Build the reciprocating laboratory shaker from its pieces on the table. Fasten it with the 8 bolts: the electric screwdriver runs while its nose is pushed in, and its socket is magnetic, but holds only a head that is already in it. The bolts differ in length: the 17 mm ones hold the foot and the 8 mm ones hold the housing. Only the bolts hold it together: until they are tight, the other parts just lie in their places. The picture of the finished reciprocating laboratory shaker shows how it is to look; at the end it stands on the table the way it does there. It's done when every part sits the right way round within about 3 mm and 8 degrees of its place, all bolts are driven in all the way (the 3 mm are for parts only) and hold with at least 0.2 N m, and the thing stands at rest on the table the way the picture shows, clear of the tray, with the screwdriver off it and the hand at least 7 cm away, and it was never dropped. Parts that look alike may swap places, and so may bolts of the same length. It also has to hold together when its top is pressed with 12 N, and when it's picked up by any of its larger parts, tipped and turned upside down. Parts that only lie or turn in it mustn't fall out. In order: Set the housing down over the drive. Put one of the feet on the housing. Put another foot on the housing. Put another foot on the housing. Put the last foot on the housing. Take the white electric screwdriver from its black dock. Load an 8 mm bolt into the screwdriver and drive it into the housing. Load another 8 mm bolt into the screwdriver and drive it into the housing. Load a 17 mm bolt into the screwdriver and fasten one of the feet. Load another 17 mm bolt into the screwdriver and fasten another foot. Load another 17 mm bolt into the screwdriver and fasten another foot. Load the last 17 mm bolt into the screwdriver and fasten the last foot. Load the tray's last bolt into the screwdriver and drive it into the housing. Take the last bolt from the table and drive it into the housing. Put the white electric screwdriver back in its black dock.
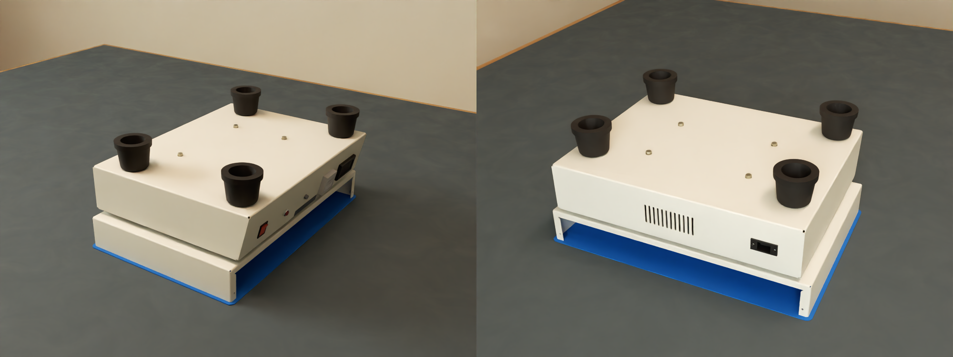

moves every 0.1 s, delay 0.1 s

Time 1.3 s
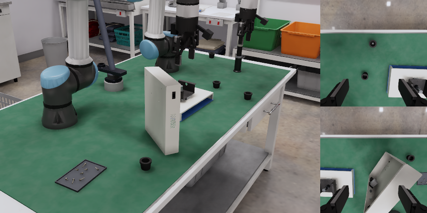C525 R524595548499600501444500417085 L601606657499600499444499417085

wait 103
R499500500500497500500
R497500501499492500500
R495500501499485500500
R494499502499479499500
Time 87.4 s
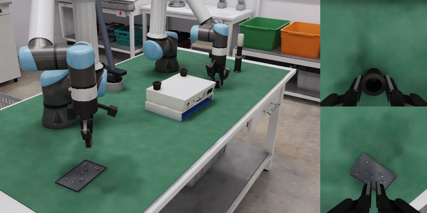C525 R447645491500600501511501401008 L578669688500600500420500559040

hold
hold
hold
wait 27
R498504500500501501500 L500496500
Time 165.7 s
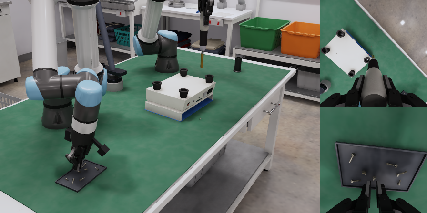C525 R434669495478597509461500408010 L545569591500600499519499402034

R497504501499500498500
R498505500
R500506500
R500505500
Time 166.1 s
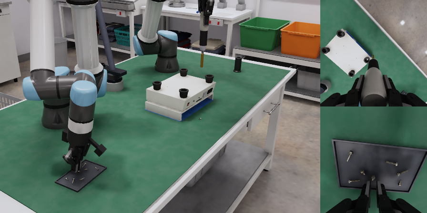C525 R433671495481598508461500408010 L544569591500600499519499402034

R500504501
hold
hold
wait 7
R500502501500500499495
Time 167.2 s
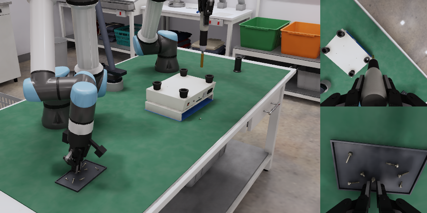C525 R433672495481598508461500408010 L545569591500600499519499402034

R500502501500500499495
hold
hold
hold
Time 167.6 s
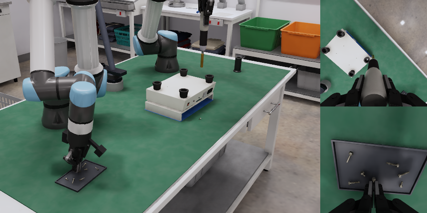C525 R433672496482598507461500408002 L545569591500600499519499402034

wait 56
R500502500
R500500500 L500501501500497500500
R500497500 L499503503500493500500
R501490500 L497506503500488500500
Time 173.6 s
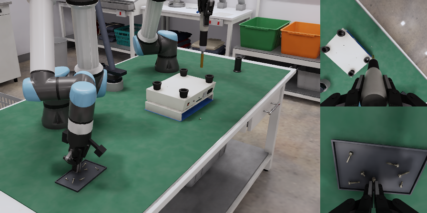C525 R433672496482598508461500408002 L544569592500600499522499402034

R503483502501499499500 L495509502500486500500
R509480508502498497500 L492511501501487500500
R515480514503496494500 L490509499500489499500
R523481522503494491500 L491507498500493499500
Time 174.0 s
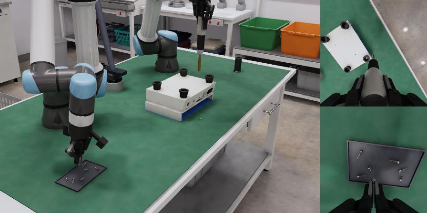C525 R436664498485598509463503407002 L542574592500600500540500409034

R531483530504493488500 L493504498
R536484534505492487500
R538483535505491485500 L499500500
R539484535505491484500
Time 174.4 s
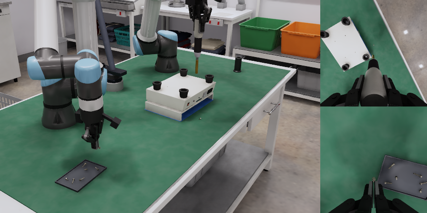C525 R450657511501599514475513404002 L539576592501600500544499410034

R539486535505491484500
R537486535504491484500 L500499500
R536485536503492484500
R537485536503492484500
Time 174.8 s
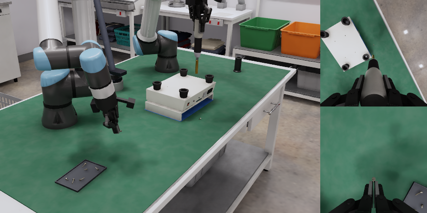C525 R466650527521596520493522403002 L539576592501600500544499410034

R538485535503492484500
R538484535502492483500
R538484534502492483500
R538485535501492483500
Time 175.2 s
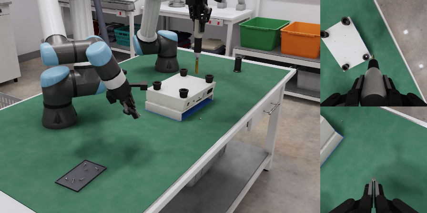C525 R482643543540588527510525404002 L539576592501600500544499410034

R538486535501492483500
R539485535500493482500
R540485535500493482500
R540485535499493482500
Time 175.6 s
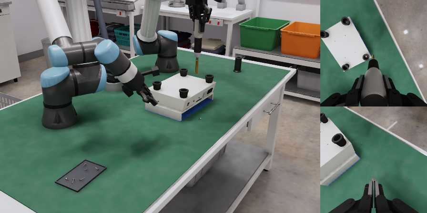C525 R499637558556576532526520406002 L539576592501600500544499410034

R538486536499494482500
R537485536499495482500
R537484536499495482500
R535486534499495483500
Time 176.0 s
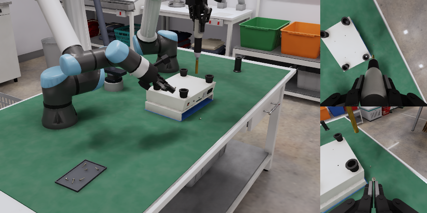C525 R516630573570561536538510408002 L539576592501600500544499410034

R532491531499496485500
R528496524500498488500
R522500517500499492500
R515502510500499495500
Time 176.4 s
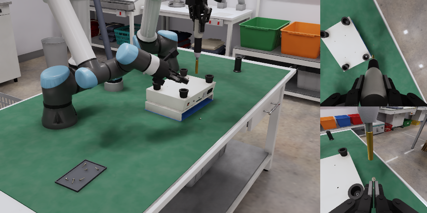C525 R529627585578549538543501410002 L539576592501600500544499410034

R509503505
R504502502
hold
hold
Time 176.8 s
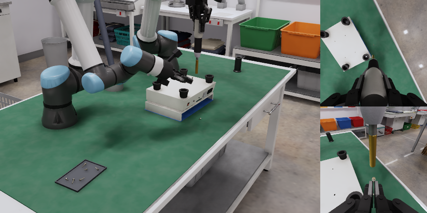C525 R532628588579547539544499410002 L539576592501600500544499410034

hold
hold
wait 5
L498500498
L495502497
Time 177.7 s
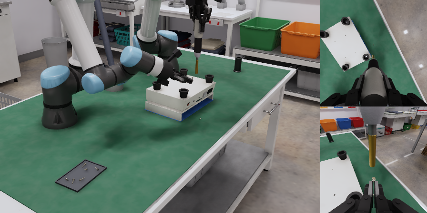C525 R532628588579547539544499410002 L539576592501600500544499410034

L492504495
L491505494
L493505496
L496504498
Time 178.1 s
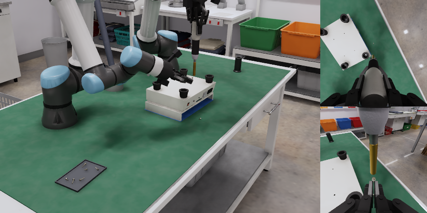C525 R532628588579547539544499410002 L536578590501600500544500410034

L498503499
L499502500
hold
L500501500500500501500
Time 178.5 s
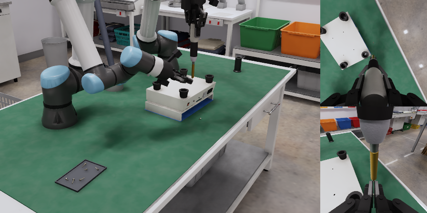C525 R532628588579547539544500410002 L535579589501600500544499410034

hold
hold
hold
hold
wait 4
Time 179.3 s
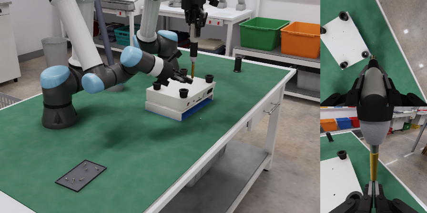C525 R532628588579547539544499410002 L535579589501600500544499410034

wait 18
L500500500500502500500
L501501500500506500500
L501501500500508500500
L501500501500509500500
L500500501500510500500
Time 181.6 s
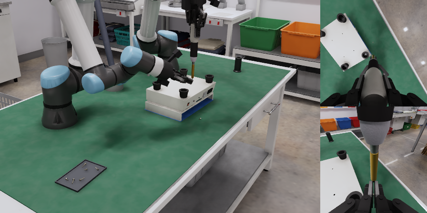C525 R532628588579547539544500410002 L536580589500600500537500407034

L499500502500510500500
L498501501501509500500
L498500500501510500500
L498501498501510500500
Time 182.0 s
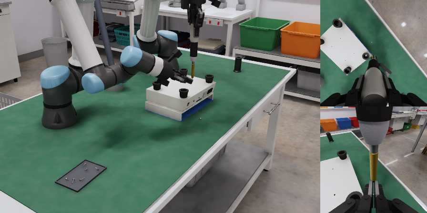C525 R532628588579547539544499410002 L535579589501600499523499403034

L499501498501509501500
L500501497500509501500
L502499499500510501500
L503500500499510501500
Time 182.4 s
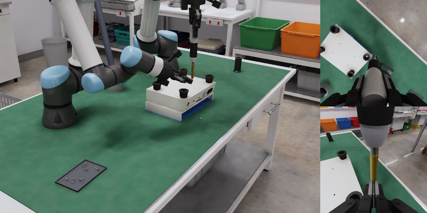C525 R532628588579547539544499410002 L535580589501600500508500400034

L503500501499509501500
L501500502499509501500
L499499503500510500500
R500500500 L500499500500500500500
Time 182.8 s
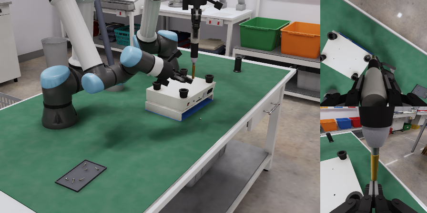C525 R532628588579547539544499410000 L536580589500600500494500400034

hold
hold
hold
hold
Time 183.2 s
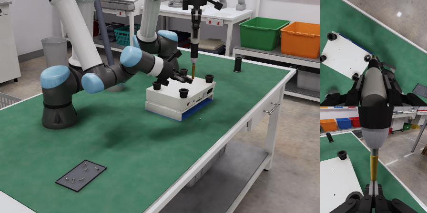C525 R532628588579547539544499410000 L536580589500600500494500400034

hold
hold
hold
hold
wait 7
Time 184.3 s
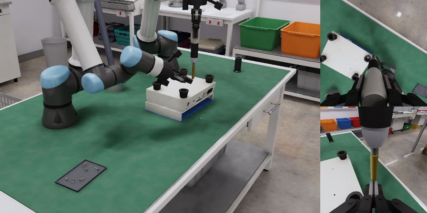C525 R532628588579547539544499410000 L536580589500600500494500400034

hold
hold
hold
hold
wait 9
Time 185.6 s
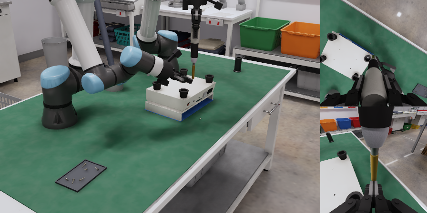C525 R532628588579547539544499410000 L536580589500600500494500400034

hold
hold
hold
hold
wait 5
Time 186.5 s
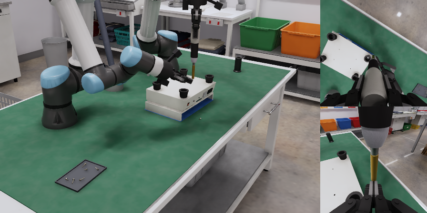C525 R532628588579547539544499410000 L536580589500600500494500400034

hold
hold
hold
hold
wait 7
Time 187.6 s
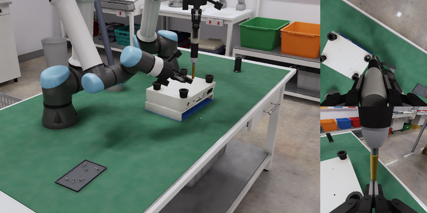C525 R532628588579547539544499410000 L536580589500600500494500400034

hold
hold
hold
hold
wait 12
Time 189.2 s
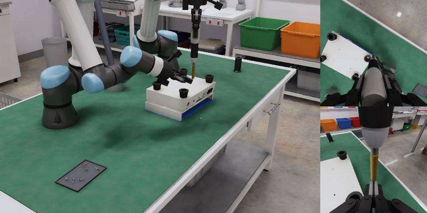C525 R532628588579547539544499410000 L536580589500600500494500400034

hold
hold
hold
hold
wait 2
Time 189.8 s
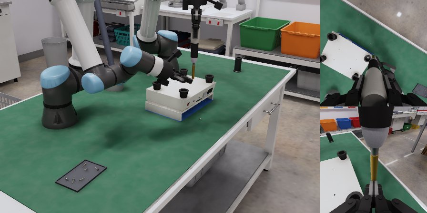C525 R532628588579547539544499410000 L536580589500600500494500400034

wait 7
R500500500500500500520
hold
hold
hold
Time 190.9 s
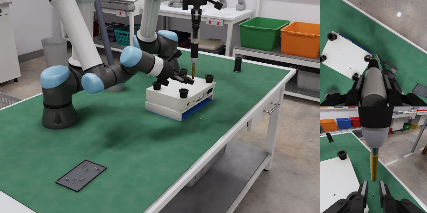C525 R532628588579547539544499410019 L536580589500600500494500400034

hold
hold
R499500500
R496498498
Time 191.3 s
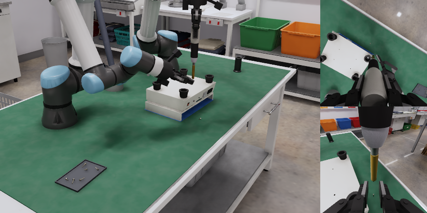C525 R532628588579547539544499410020 L536580589500600500494500400034

R492495496
R488493495
R486491493
R488492494
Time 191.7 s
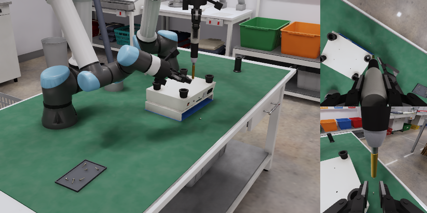C525 R529626586580546539544500410020 L536580589500600500494500400034

R490494495
R494496498
R498498499
hold
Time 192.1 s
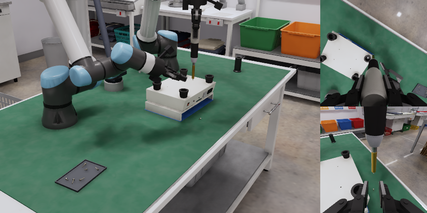C525 R525623584580546539544499410020 L536580589500600500494500400034

hold
hold
hold
hold
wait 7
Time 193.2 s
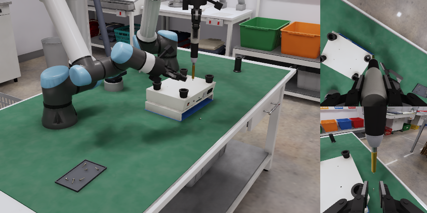C525 R525623584580547539544500410020 L536580589500600500494500400034

hold
hold
hold
hold
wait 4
